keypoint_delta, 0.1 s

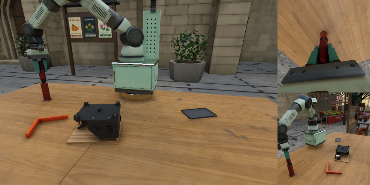R -587 163 891, 0 100 0, -54 0 -84, 30. Camera 353, 0 32 95, 100 0 0

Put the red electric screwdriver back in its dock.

R500511500485500475517500525
